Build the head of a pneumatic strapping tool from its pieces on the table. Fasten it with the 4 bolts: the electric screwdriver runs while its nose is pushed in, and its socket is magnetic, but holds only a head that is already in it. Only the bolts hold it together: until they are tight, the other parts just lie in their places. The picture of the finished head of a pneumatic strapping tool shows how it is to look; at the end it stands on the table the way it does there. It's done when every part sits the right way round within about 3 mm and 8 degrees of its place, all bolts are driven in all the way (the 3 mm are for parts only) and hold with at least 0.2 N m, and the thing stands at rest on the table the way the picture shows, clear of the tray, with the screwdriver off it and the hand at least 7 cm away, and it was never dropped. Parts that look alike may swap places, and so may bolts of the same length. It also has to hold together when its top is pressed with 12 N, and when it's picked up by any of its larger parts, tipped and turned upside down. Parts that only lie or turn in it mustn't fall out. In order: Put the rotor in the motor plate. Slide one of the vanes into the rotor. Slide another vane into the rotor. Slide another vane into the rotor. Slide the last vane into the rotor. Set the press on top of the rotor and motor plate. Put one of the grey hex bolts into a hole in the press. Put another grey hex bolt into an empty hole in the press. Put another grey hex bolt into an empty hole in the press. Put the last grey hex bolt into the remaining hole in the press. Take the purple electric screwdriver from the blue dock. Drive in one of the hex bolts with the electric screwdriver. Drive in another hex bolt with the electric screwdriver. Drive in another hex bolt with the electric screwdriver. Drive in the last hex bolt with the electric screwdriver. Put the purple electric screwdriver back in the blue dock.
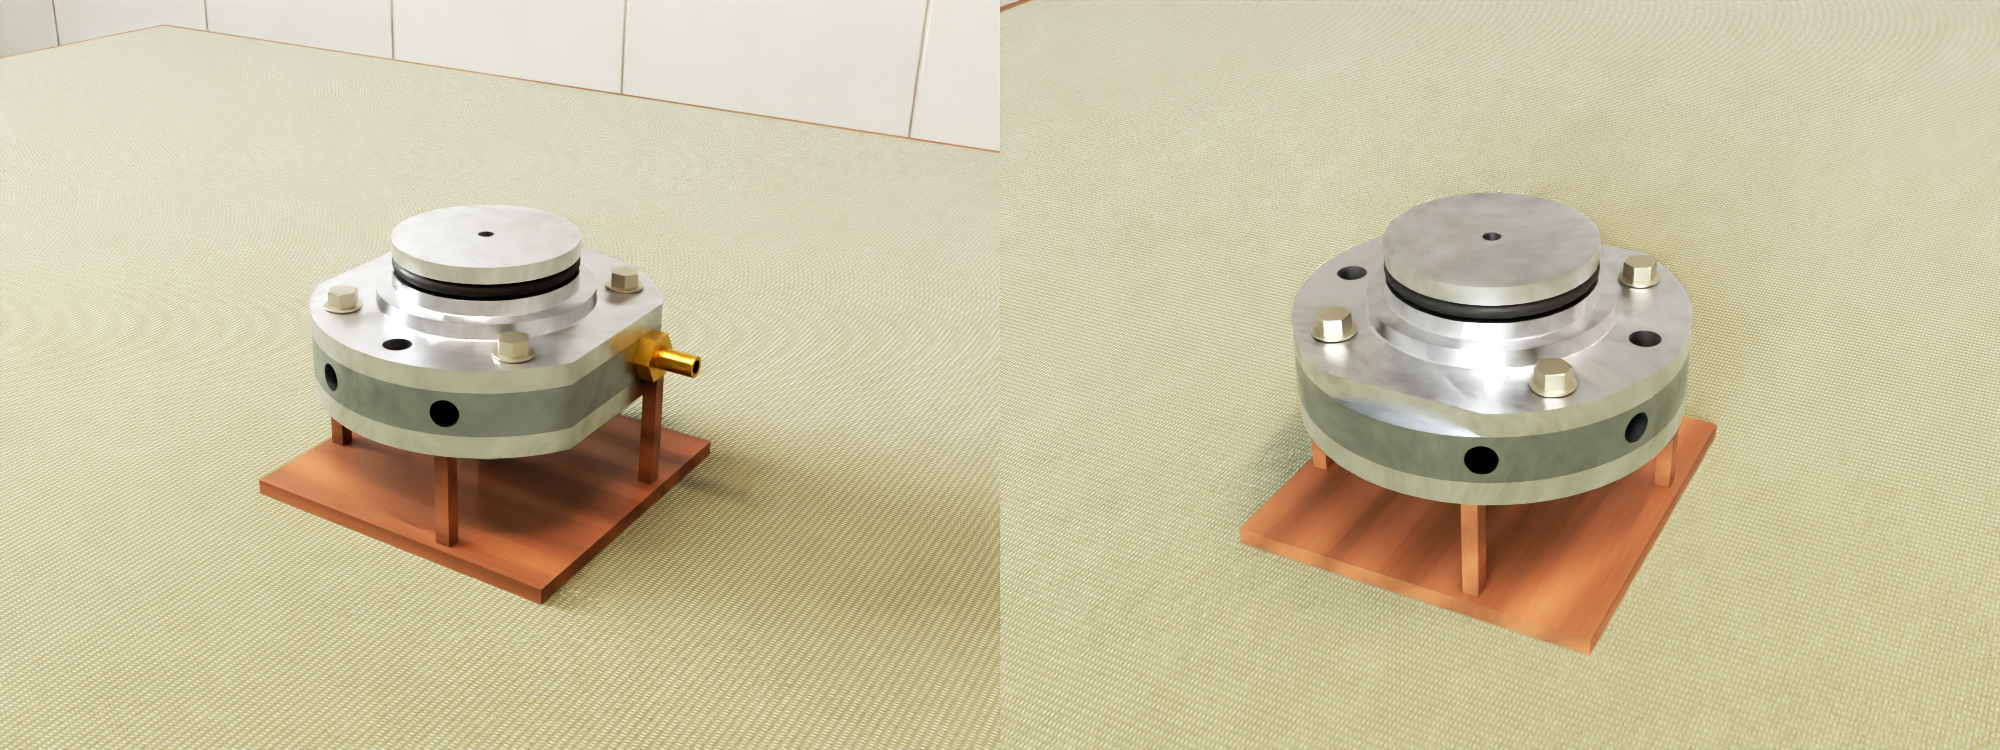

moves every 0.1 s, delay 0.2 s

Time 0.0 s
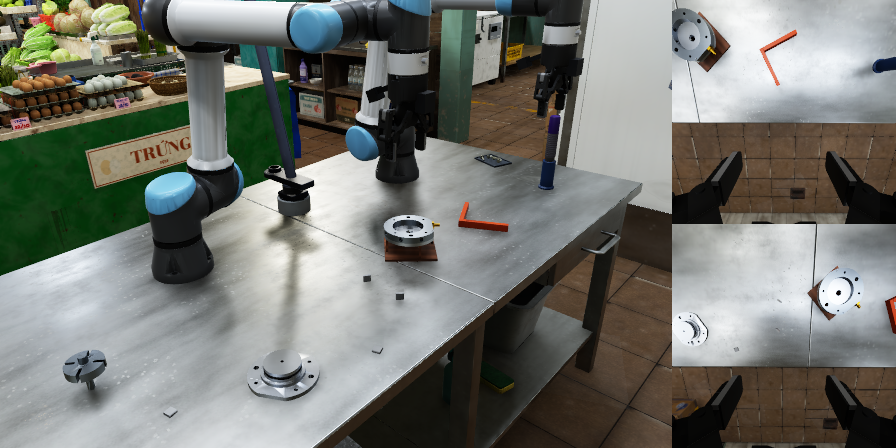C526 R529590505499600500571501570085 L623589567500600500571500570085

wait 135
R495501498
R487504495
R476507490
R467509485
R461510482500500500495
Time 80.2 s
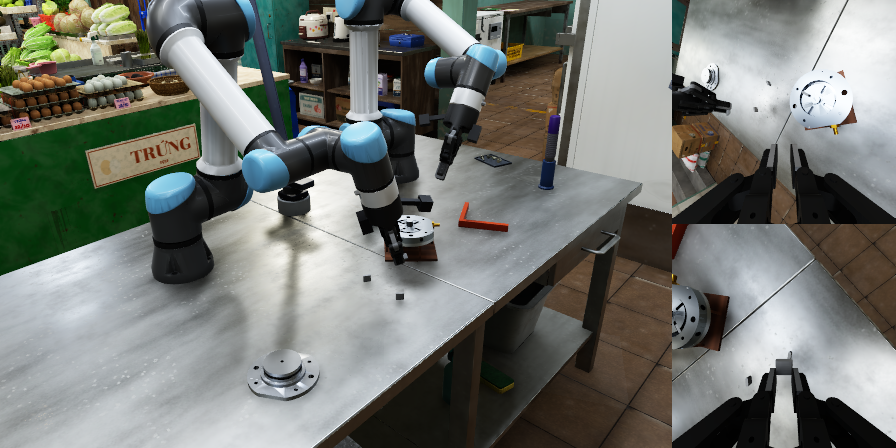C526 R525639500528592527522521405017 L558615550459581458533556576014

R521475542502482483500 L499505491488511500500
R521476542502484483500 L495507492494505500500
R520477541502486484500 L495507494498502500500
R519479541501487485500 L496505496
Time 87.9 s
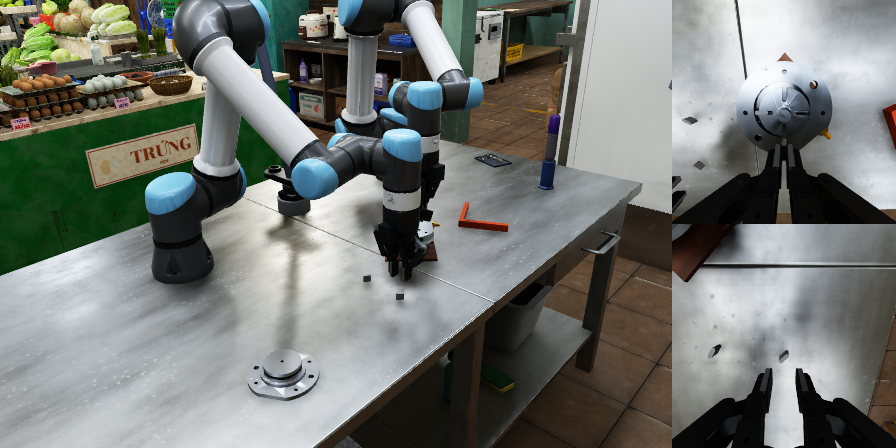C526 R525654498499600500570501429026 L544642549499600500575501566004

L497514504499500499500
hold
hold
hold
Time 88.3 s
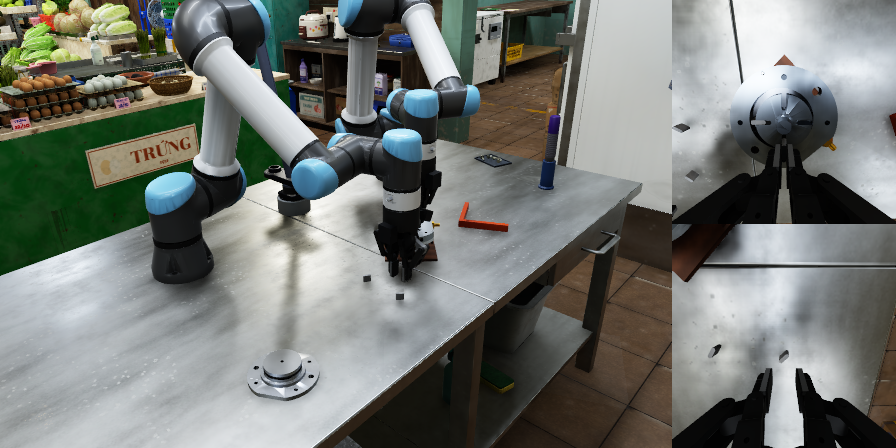C526 R525654498499600500570501429026 L543647550500600499575500566004

L500500500
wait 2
L500501500
L500504500501500500500
L500505500
L500504500
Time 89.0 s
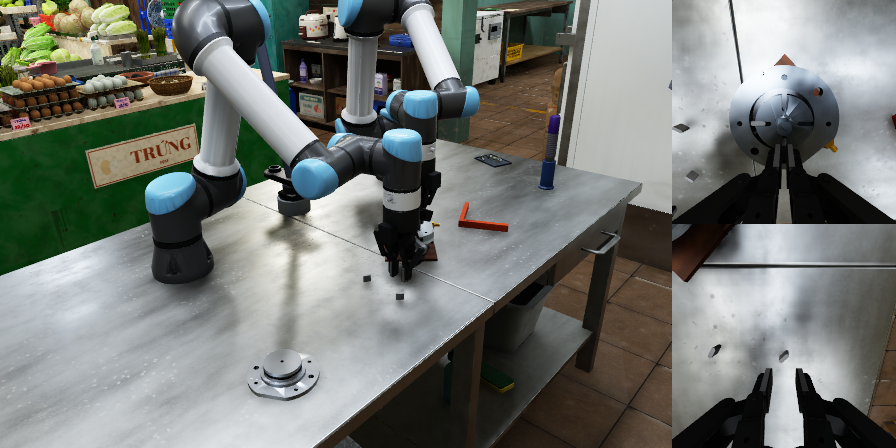C526 R525654498499600500570501429026 L542648550500600500575500566004

hold
hold
hold
hold
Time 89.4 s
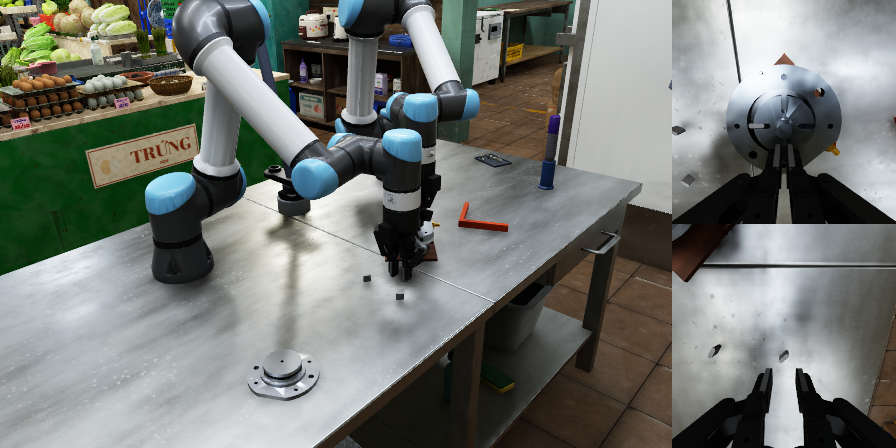C526 R525654498499600500570501429026 L542649550500600500575500566004

L500502500
L500505500
L500506500
hold
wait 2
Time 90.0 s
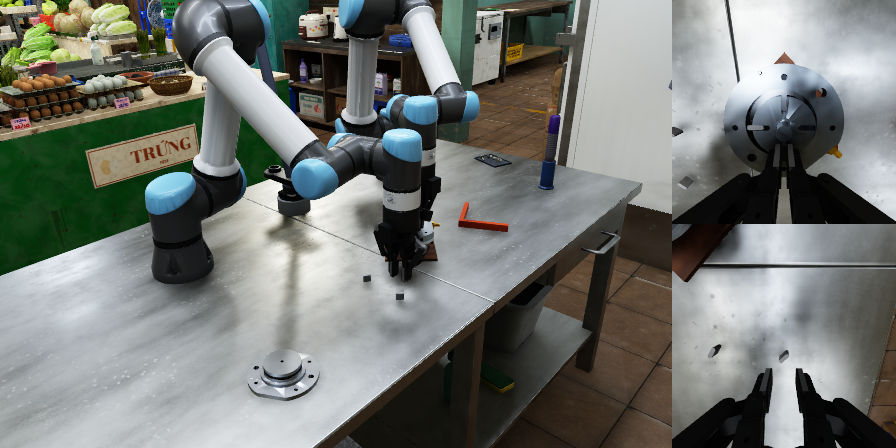C526 R525654498499600500570501429026 L542650550500600500575500566004

hold
L500500500499500500514
L500500500499500500507
hold
hold
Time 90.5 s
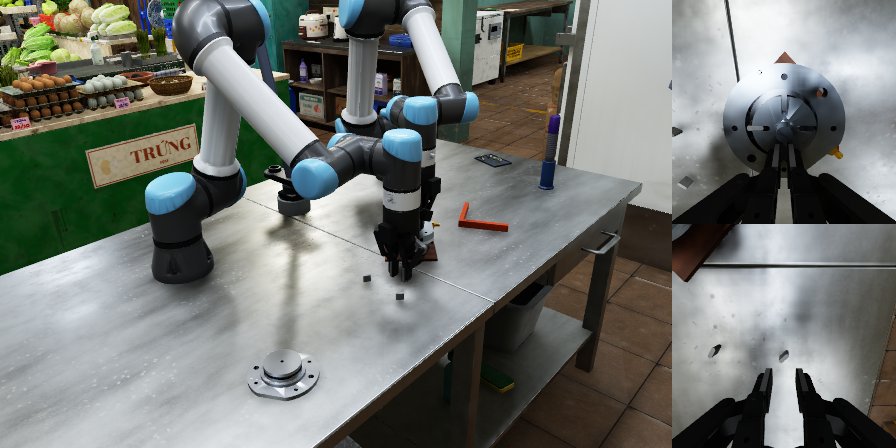C526 R525654498499600500570501429026 L542650550500600499575500566013

hold
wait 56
R500500500500502500503 L500498500
R500502500500508500503 L501491501
R500504501500516500494 L503483502
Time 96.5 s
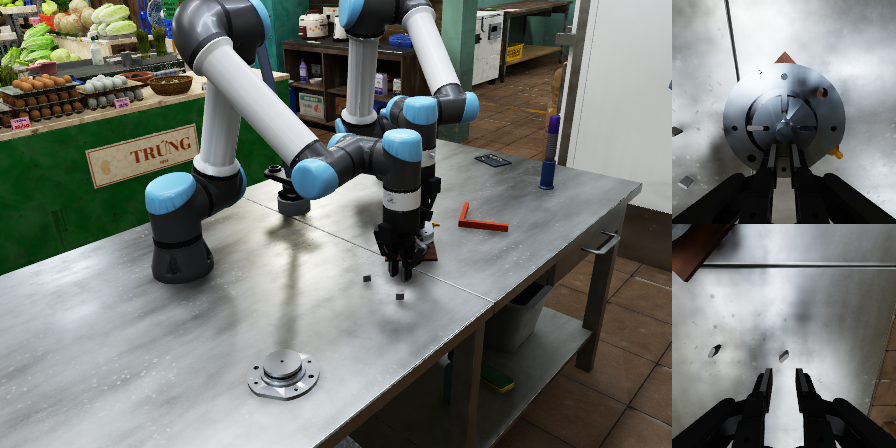C526 R525654498499600500570501428027 L542650550500600499575500566013

R500506501500524500500 L508477506500500501500
R500507500500531500500 L515474512499500502500
R500507500500533500497 L525477520497500503500
R500507500500532500495 L532481527496499504500
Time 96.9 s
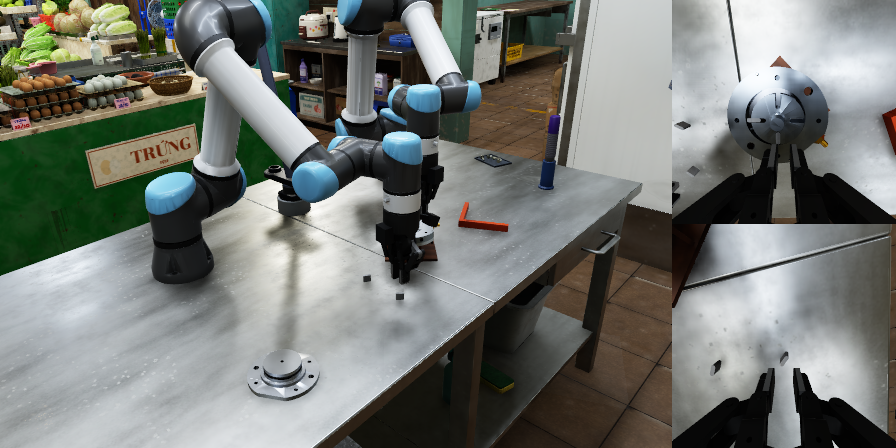C526 R526656499499600500535501406017 L547640554498600497575503566013

R500506500500525500500 L535484530497499505500
R500505500500519500500 L536483531496499506500
R500504500500512500500 L535484530496499506500
R501504500500507500500 L535484530496499505500
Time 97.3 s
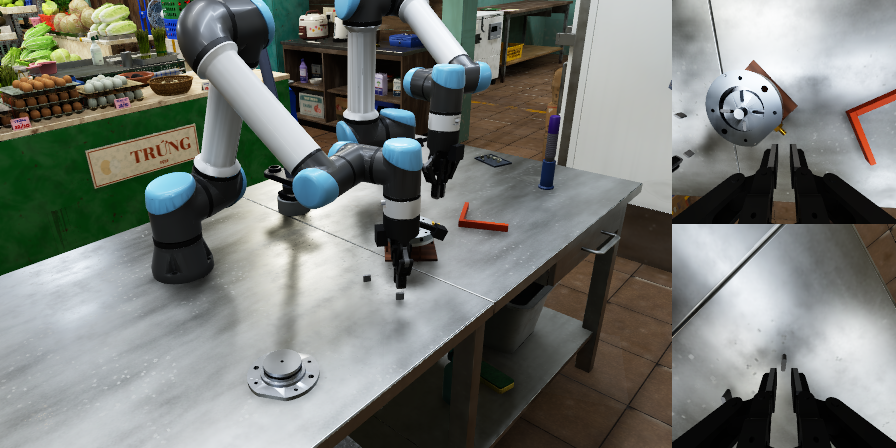C526 R525659499499600500503501400016 L560633566492599491574512567013

R500504500 L534484529496499505500
R500503500 L535483529496499506500
L536483529496499506500
L535484528497499505500
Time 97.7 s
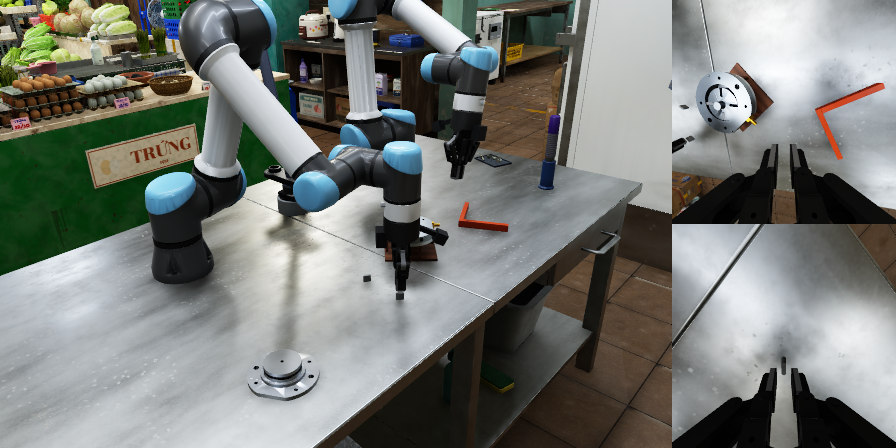C526 R526660499499600501497501400016 L575626579484597483571523566013

R500500500 L535484527497499504500
L532484526498499504500
L525488522499499503500
L519491517500500502500
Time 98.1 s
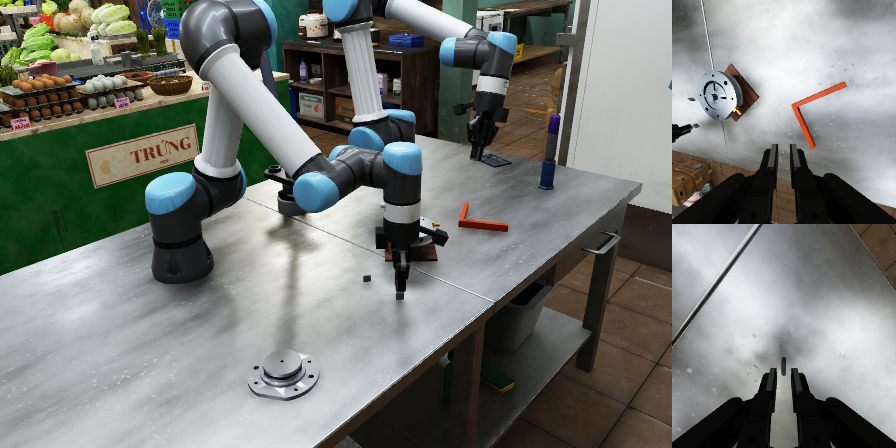C526 R526660499499600501497501400016 L589619592477595477568532566013

L514494511500500501500
L509496507500500501500
L505499504
L503499502
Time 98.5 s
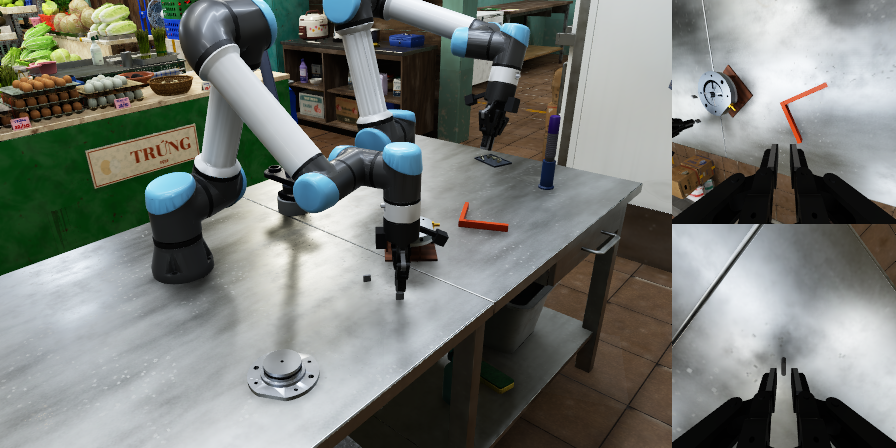C526 R526660499499600501497500400016 L595616597475594476567535566013

L502500501
hold
hold
hold
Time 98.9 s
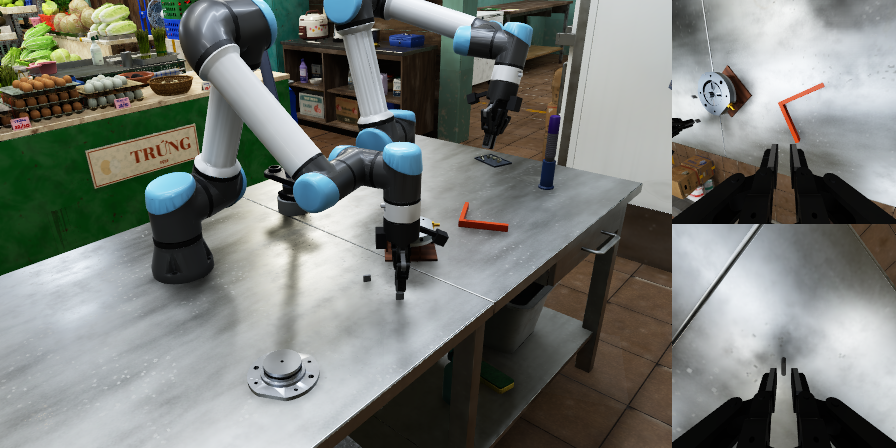C526 R526660499499600500497500400016 L596616598475594476567534566013

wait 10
R500501500
R500503500500499500500
R500505500
R500506500500498500500
R500506500
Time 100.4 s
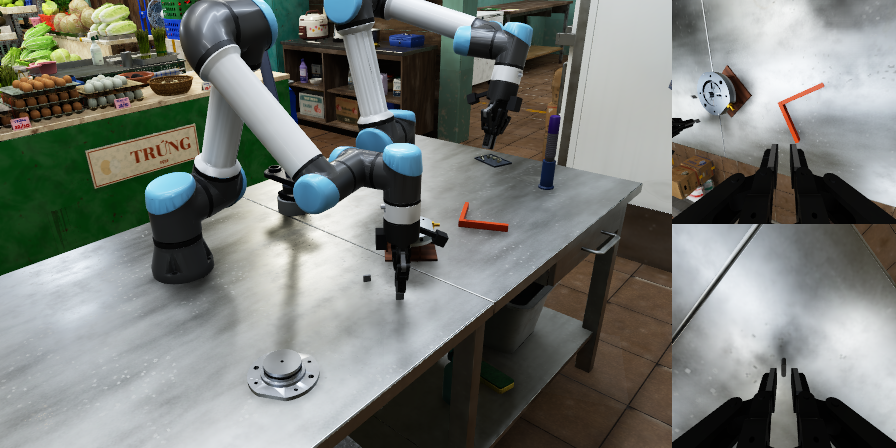C526 R526662499499600501498501400016 L596616598475594476567534566013

R500505500
R500505500
R500506500
R500506500
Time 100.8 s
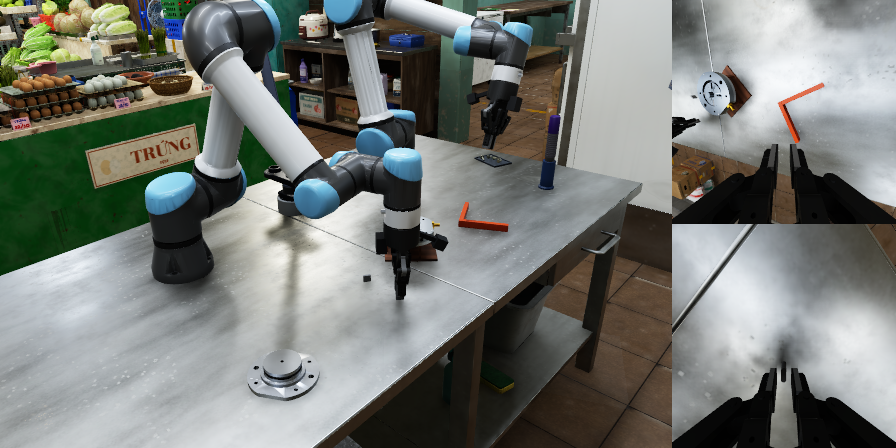C526 R526664499499600501500501400016 L596616598475594476567534566013

R500505500
R500505500
R500506500
R499506500
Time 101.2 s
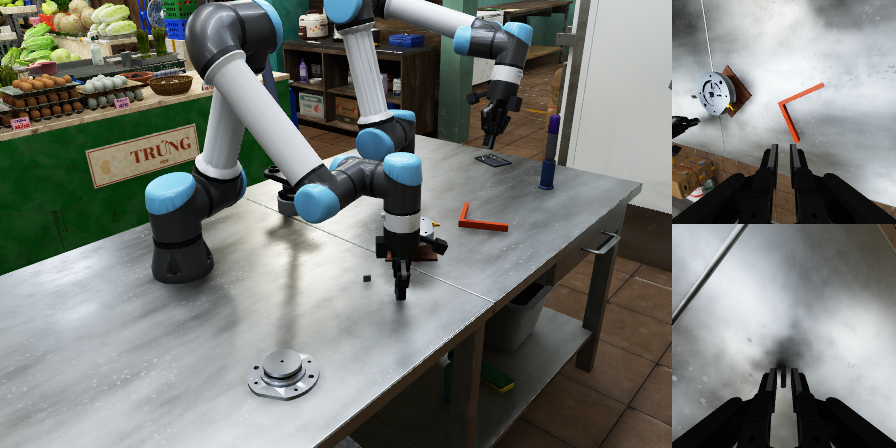C526 R526666499499600501500501400016 L596616598475594476567534566013

R499505500
R500500500
hold
hold
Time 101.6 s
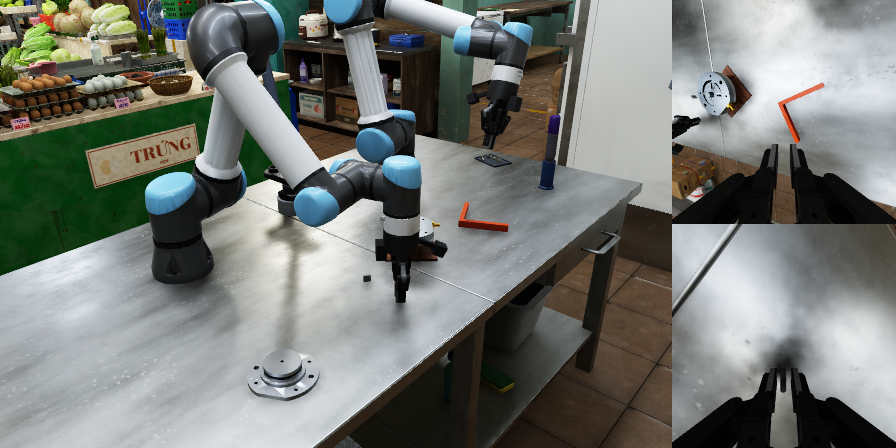C526 R526667499499600500500500400016 L596616598475594476567534566013

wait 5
R500498500
R500494500
R500492500
R500493500
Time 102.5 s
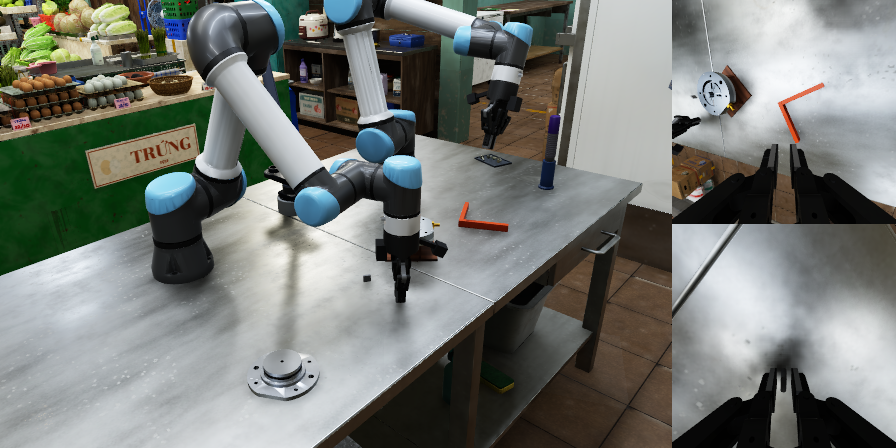C526 R526667499499600501500501400016 L596616598475594476567534566013

hold
R500499500
R500500500500499500484
hold
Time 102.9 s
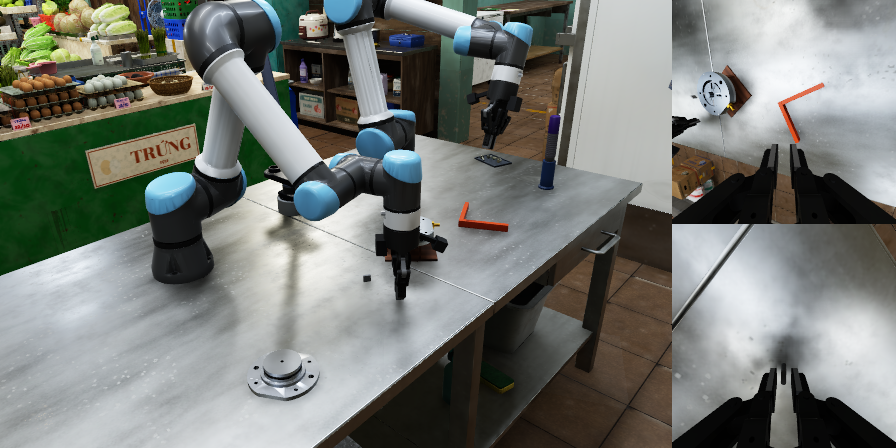C526 R526665499499600500500500400016 L596616598475594476567535566013

hold
hold
hold
hold
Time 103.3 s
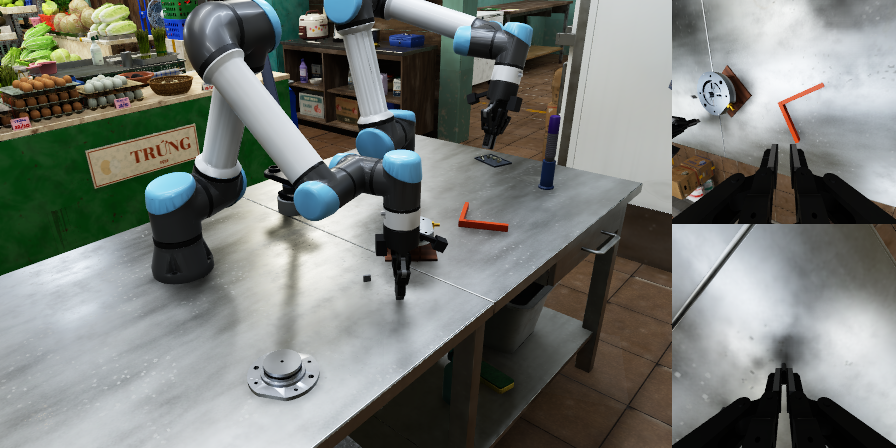C526 R526664499499600500500500400004 L596616598475594476567534566013

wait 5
R500493500
R500484501
R502473504500498500500
R503466509500496500500
R504460515500493500500
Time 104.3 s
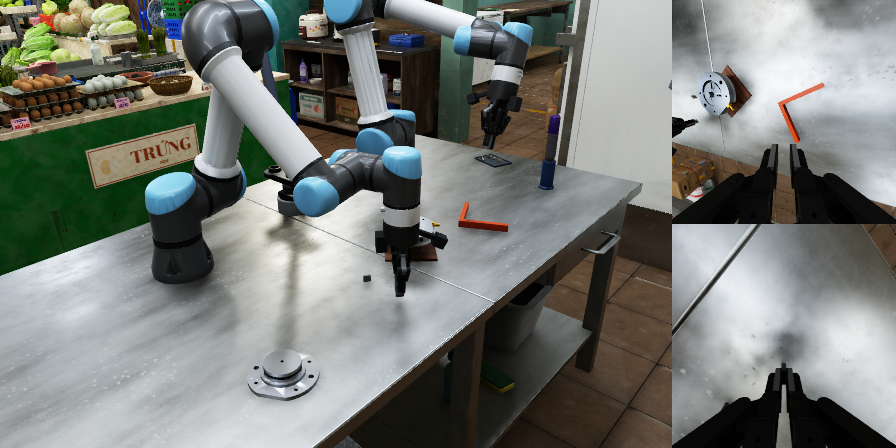C526 R526660499499600500501500400004 L596616598475594476567535566013

R505455520500490500500
R507455524500487501500
R507457527501486501500
R510463533501484501500
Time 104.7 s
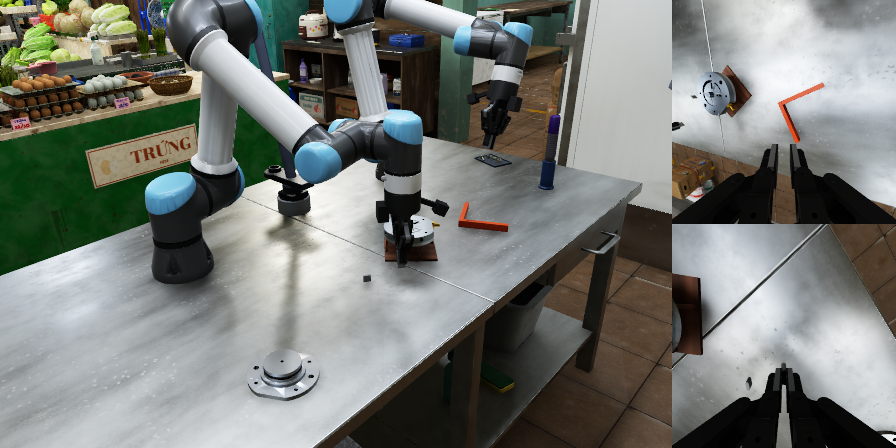C526 R527642506500600499513499401004 L596616598475594476567535566013

R514472540501483500500
R516483547500483500500
R516493552500484500500
R515502551501485500500
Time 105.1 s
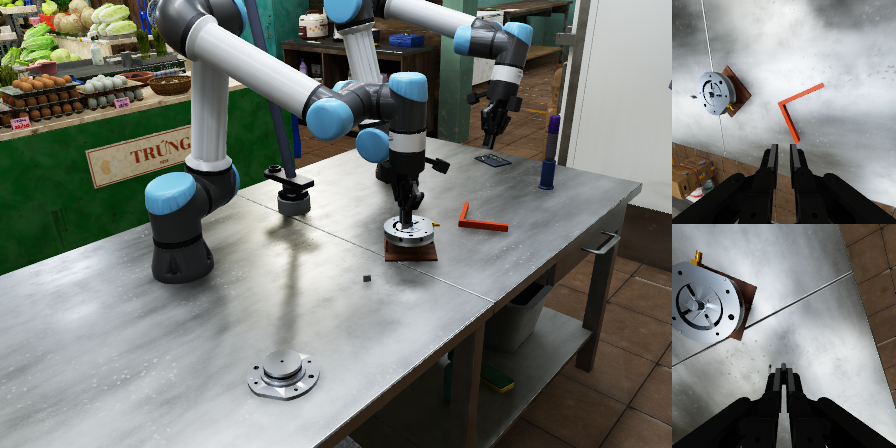C526 R533627524499600499539500408004 L596616598475594476567534566013

R515506549501486500500
R514512548501487500500
R513518546501489500500
R510523537501491499500
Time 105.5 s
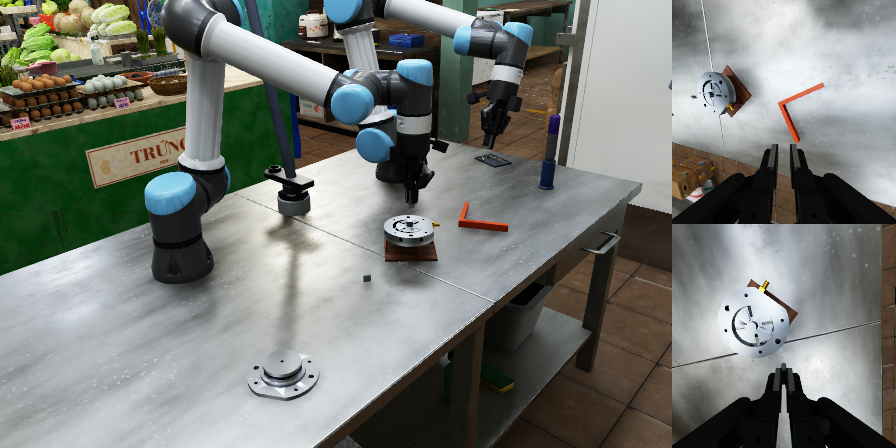C526 R538629543499600499556500417004 L596616598475594476567534566013

R505523524500493499500
R502520512
R501515505
R500510502
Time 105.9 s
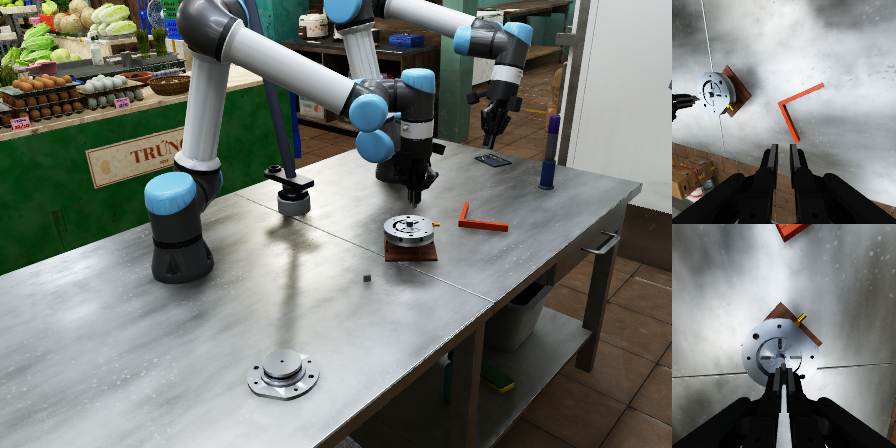C526 R541637557499600499566500425004 L596616598475594476567534566013

R500506501
hold
hold
hold
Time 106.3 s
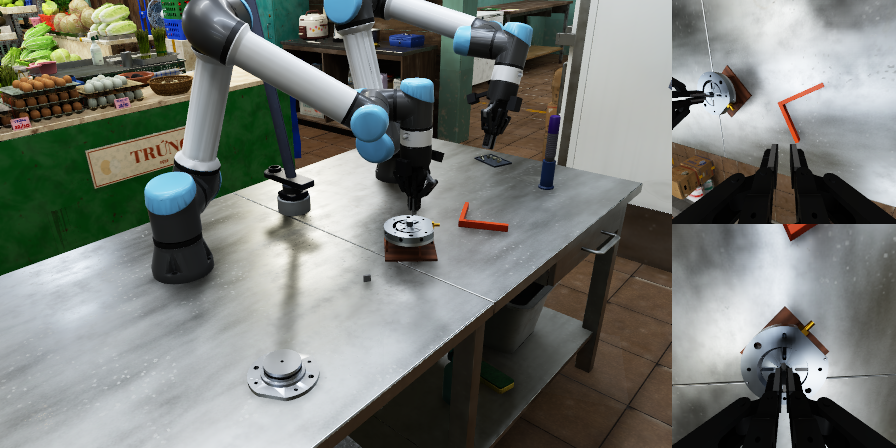C526 R541642558499600500566500425004 L596616598475594476567534566013

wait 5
R501503501
R504509503499500499500
R506515504
R504514504499500499500
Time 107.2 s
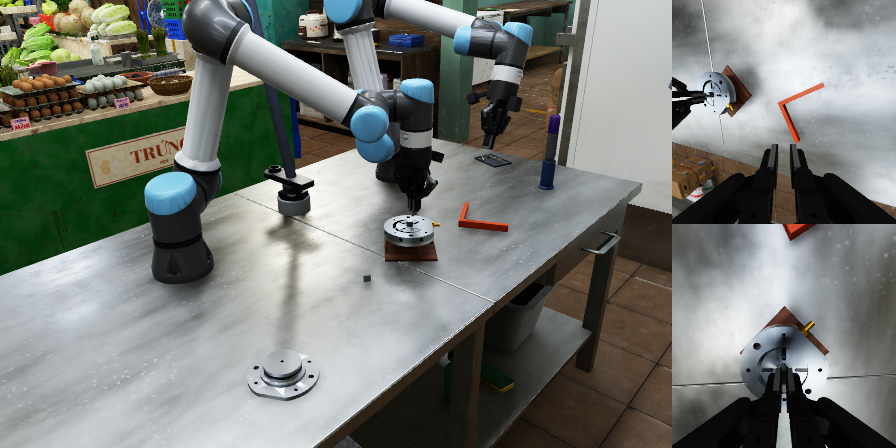C526 R541642558500600499566500425004 L596616598475594476567534566013

R502507502
hold
R500500500
hold
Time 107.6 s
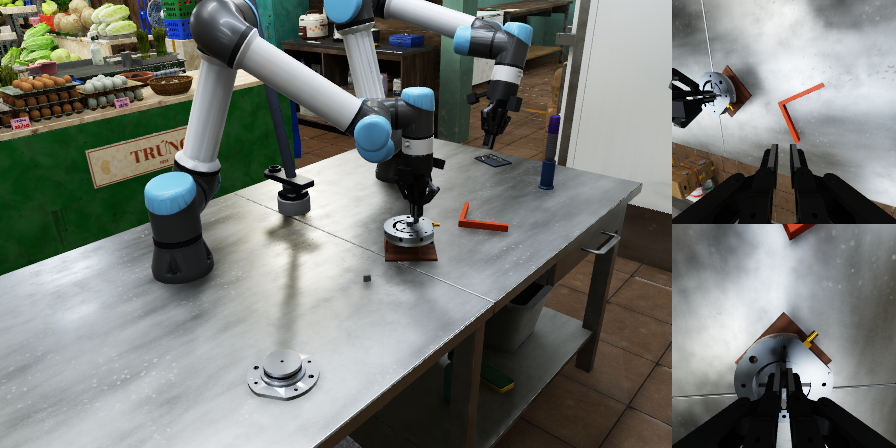C526 R543647560501600498566498425004 L596616598475594476567534566013

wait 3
R500503500
R500506500501500500500
R500505500
hold
hold
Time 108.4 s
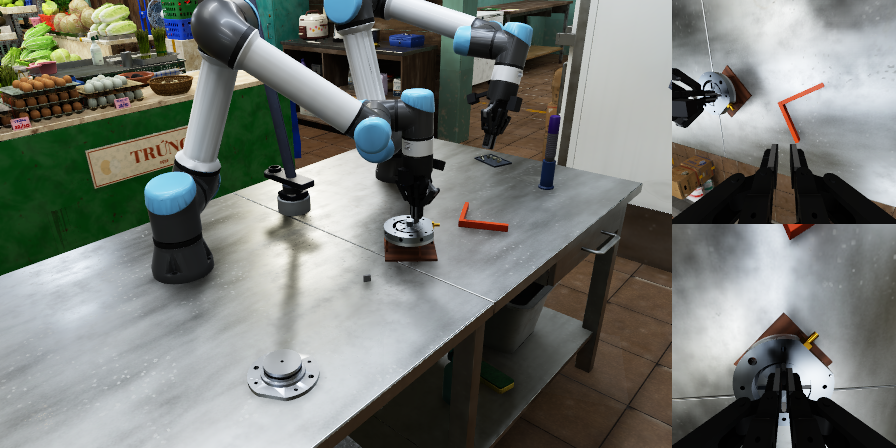C526 R543648560501600499566499425004 L596616598475594476567534566013

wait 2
R500502500
R500506500499500500500
R500506500
hold
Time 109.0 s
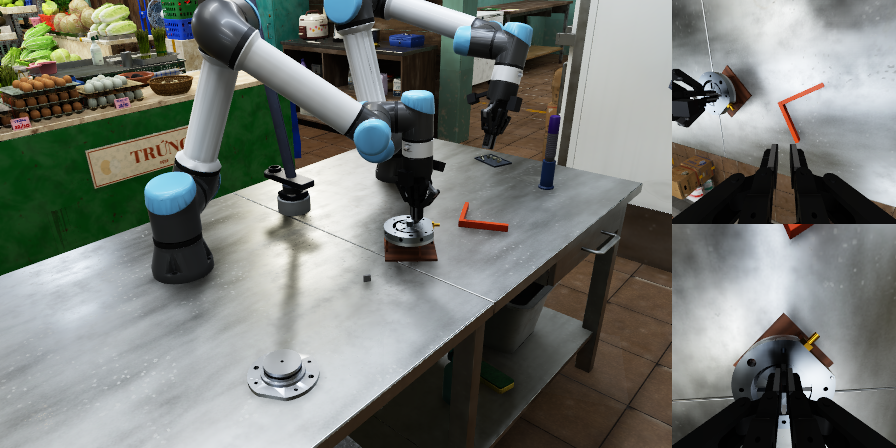C526 R543649560501600499566499425004 L596616598475594476567534566013

hold
R500500500
hold
R500500500500499500514
R500500500500499500507
hold
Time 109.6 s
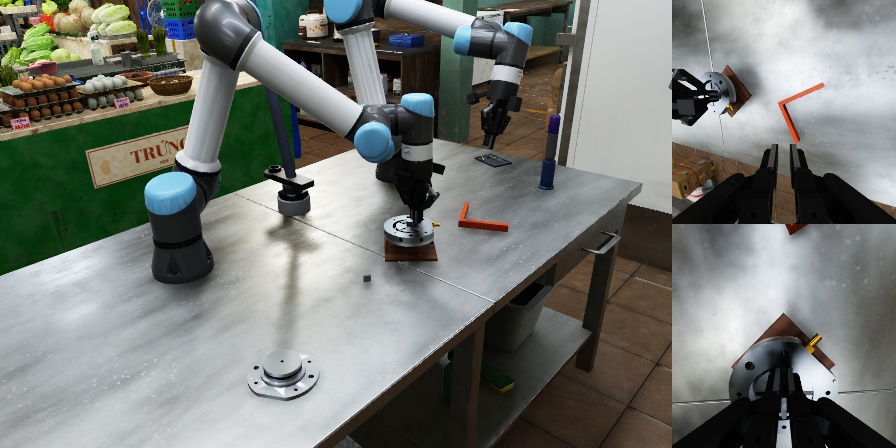C526 R543650560501600498566498425004 L596616598475594476567534566013

hold
hold
hold
hold
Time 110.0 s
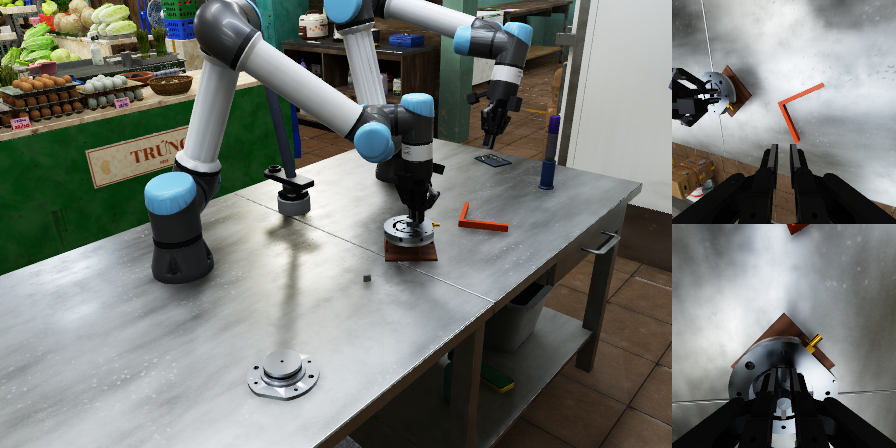C526 R543650560501600498566498425013 L596616598475594476567534566013

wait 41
R500496500
R498487499
R495480495500500500505
R489481487
R481487478
R472494469
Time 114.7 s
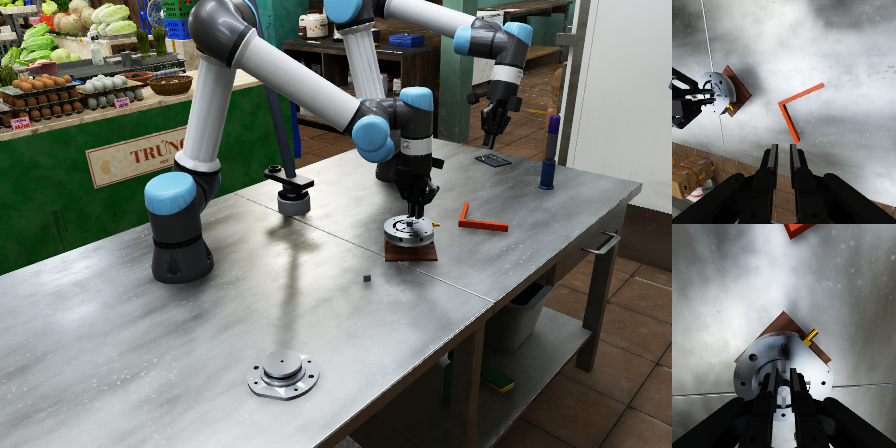C526 R541644558501600498566498425018 L596616598475594476567535566013

R467499462501500501500
R466501460
R467502460500500501505
R466502459
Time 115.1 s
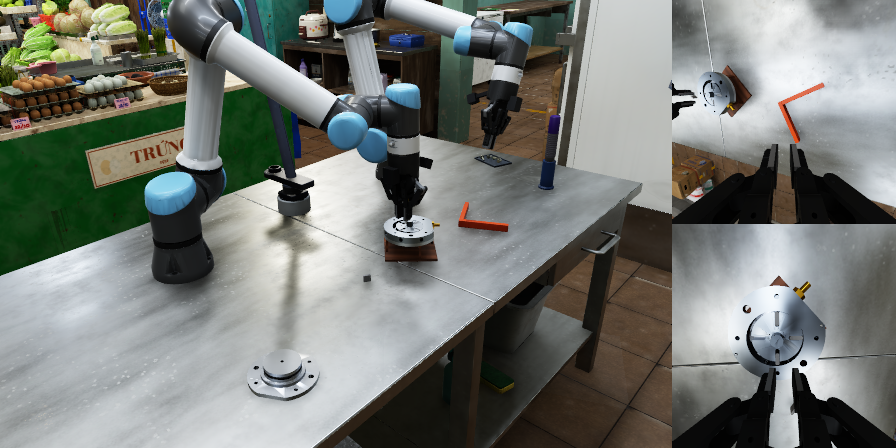C526 R530642544501600500566499425018 L596616598475594476567535566013

R467504460
R468507463500500502500
R473512470500501502503
R482518480
